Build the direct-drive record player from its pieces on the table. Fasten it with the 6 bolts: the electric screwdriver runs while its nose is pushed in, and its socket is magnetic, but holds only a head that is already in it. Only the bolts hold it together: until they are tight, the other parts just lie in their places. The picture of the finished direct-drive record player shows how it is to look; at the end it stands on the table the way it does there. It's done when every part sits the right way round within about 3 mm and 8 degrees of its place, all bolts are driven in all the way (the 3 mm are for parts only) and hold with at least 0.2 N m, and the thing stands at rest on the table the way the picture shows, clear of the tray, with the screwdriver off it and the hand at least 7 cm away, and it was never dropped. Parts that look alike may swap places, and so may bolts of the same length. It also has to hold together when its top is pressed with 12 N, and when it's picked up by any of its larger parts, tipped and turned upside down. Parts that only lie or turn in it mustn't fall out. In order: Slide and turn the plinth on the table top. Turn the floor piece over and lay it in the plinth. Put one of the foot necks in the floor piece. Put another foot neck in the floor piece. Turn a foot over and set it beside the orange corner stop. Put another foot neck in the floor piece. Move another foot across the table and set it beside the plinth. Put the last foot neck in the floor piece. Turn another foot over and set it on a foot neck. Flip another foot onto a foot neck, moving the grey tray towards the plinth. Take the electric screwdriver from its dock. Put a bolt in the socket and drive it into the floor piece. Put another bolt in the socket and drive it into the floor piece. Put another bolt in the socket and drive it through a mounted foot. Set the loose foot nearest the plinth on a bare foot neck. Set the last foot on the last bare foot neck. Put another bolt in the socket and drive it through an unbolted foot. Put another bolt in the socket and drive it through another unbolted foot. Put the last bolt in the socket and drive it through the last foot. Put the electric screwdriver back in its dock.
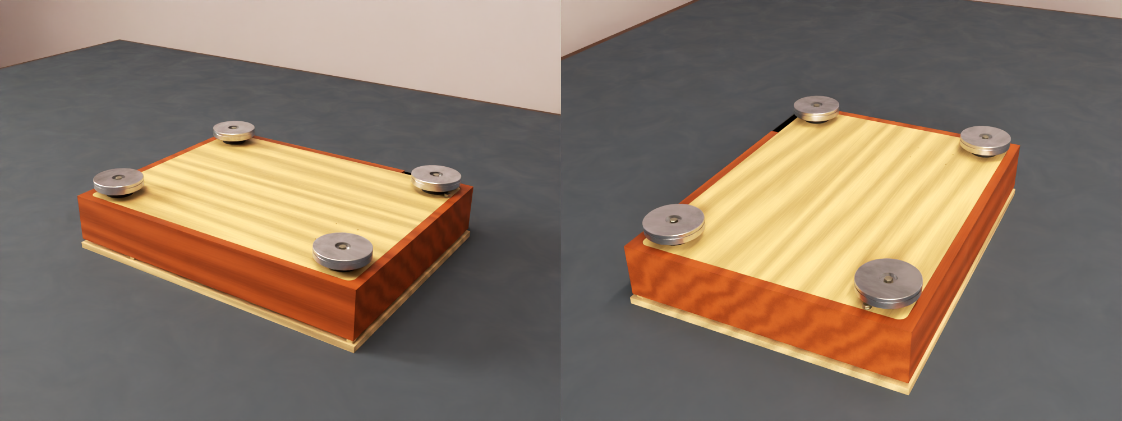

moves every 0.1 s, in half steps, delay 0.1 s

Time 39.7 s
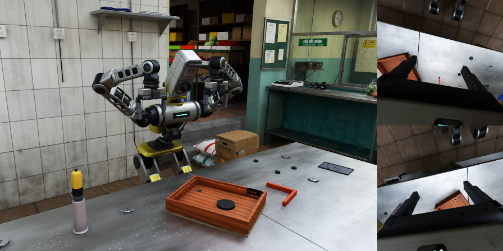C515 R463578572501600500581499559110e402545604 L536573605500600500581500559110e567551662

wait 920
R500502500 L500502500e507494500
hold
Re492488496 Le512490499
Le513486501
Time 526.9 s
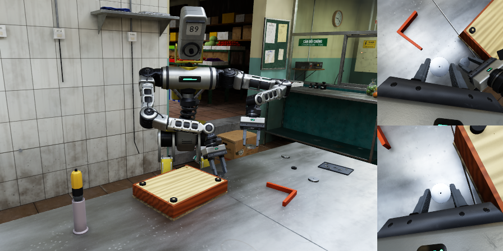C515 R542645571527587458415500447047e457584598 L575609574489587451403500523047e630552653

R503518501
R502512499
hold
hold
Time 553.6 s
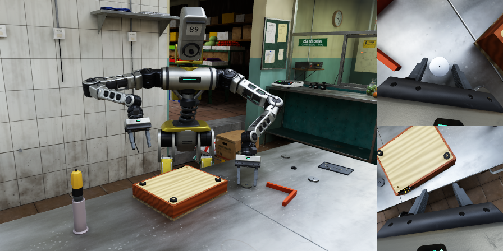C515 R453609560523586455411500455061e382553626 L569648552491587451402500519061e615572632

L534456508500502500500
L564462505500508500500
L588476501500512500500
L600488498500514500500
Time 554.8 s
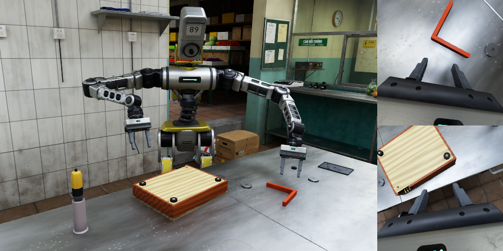C515 R453609560523586455411500455061e382553626 L621637560479587455409500542060e629560652

L540494591499514498500
L537496594500512500500
L534496593500512500500
L532496594500512500500
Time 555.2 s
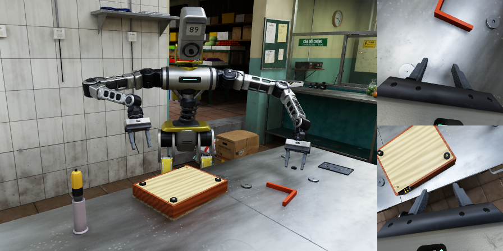C515 R453609560523586455411500455061e382553626 L630636580475586457414500551060e633552667

L532498594501512502500
L531500592501512502500
L530506584500512500500
L525520558500508500500
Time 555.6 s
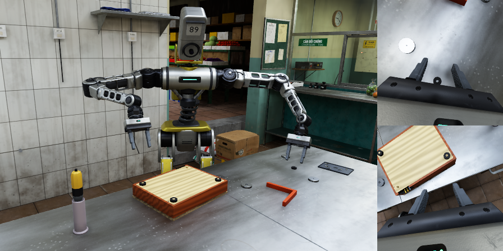C515 R453609560523586455411500455061e382553626 L637636600471586459419500558060e633544677

L516528530502504499500
L506520513
hold
hold
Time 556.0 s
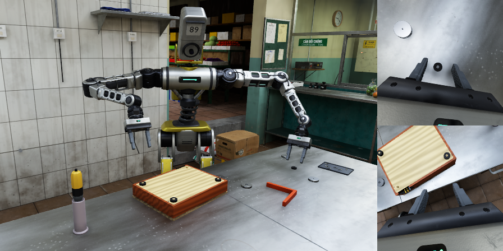C515 R453609560523586455411500455061e382553626 L640640607470587460420500560060e633544677

hold
hold
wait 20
L500500500500500500483
L499512498
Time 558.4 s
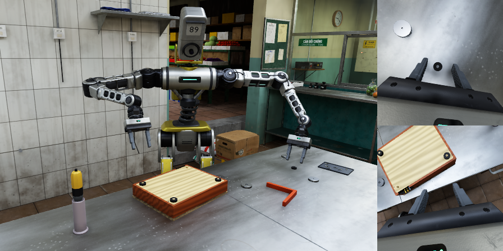C515 R453609560523586455411500455061e382553626 L640640607470587460420500560058e633544677

L501526497498502501482
L502532499
L502528499500500500500
L500520500
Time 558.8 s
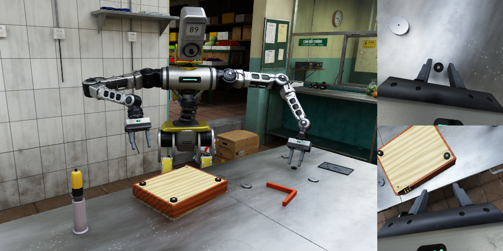C515 R453609560523586455411500455061e382553626 L640646606469586460421500561040e633548674

L499516503
L502510503
hold
hold
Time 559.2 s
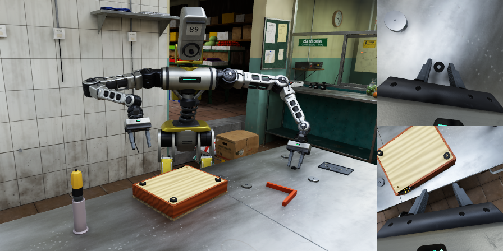C515 R453609560523586455411500455061e382553626 L640648607470587460421500561040e633549674

L499500498500500500461
hold
hold
hold
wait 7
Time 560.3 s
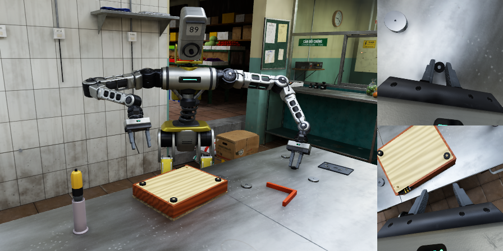C515 R453609560523586455411500455061e382553626 L640648606470587460421500561026e633549673

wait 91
L489482498
L475458495
L452456486500504500500
L426468480501508502500
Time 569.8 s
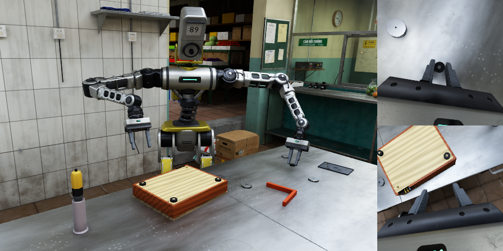C515 R453609560523586455411500455061e382553626 L634641605469587461421500562026e633545676

L411478476501510502500
L406480474500510500500
L404486476500510500500
L405490477500510500500
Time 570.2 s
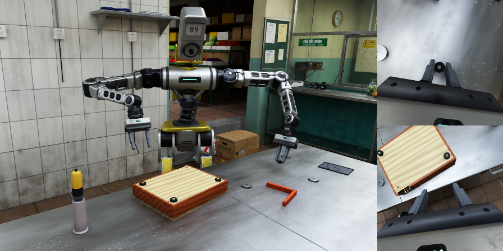C515 R453609560523586455411500455061e382553626 L614637600466587463426500568026e633545676

L407490476498510501500
L407490476498510501500
L405490477501510502500
L402492477501508502500e497528463
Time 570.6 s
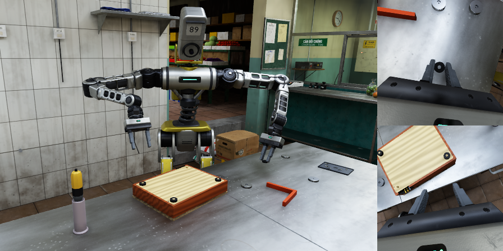C515 R453609560523586455411500455061e382553626 L593635595463586466432500573026e633550672

L402492477500508500500
L403492474500510500500
L404492473500510500500
L404488473500510500500e484538441
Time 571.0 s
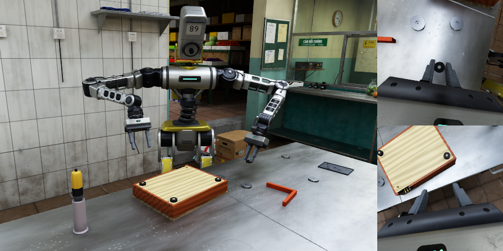C515 R453609560523586455411500455061e382552626 L572633589461586469437500578026e631558661

L406488474500510500500
L408488475500510500500
L407488476500510500500
L405488477500508500500
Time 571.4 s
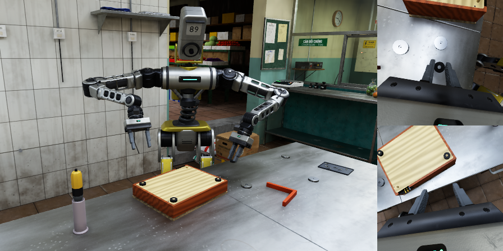C515 R453609560523586455411500455061e382553626 L551631584459587472443500582026e625566647

R500500500 L405488477500508500500e456530428
L406488474500510500500
L406488474500510500500
L405490477500510500500
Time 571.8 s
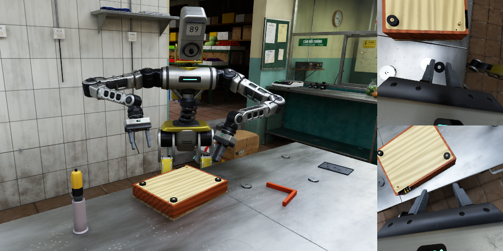C515 R453609560523586455411500455061e382553626 L530628578457587475449500586026e614573631

L408492478498508501500
L411494478498508501500
L430504482500508500500
L453514488
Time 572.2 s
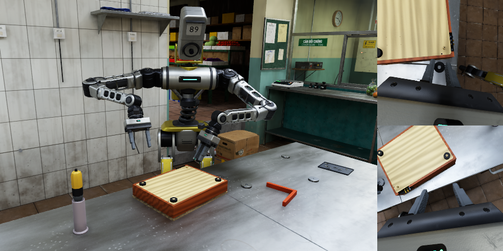C515 R453609560523586455411500455061e382553626 L512628574456587477455500589026e600577620

L477512494498502501500
L493506497
hold
hold
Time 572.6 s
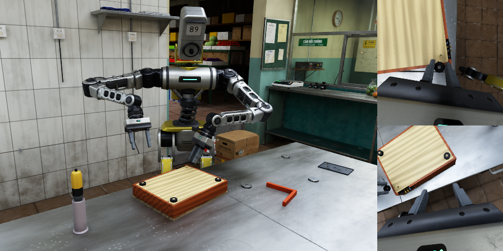C515 R453609560523586455411500455061e382553626 L509629573455586477456500590026e597579619

hold
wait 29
L494500499502500499500
L484502494502500496500
L478502488504500495500
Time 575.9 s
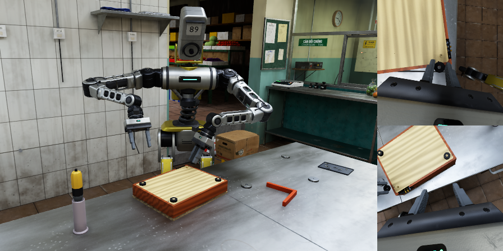C515 R453609560523586455411500455061e382553626 L508629573455587478456500590026e596579617

L475502488503500493500
L476504490503500493500
L480506492504500492500
L484506491505500489500
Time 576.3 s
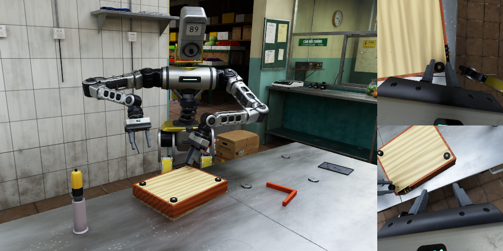C515 R453609560523586455411500455061e382553626 L503630570460589480456500590026e588578613

L487504492505500489500
L491506494507500486500
L496506498512500475500
L497506499514500471500
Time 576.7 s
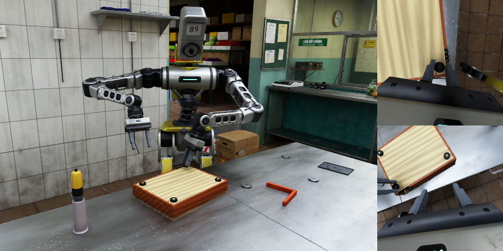C515 R453609560523586455411500455061e382553626 L500632569470594485456500590026e580576608

L497506499510500476500
L500506500507500486500
L504502502503500493500
L506502501
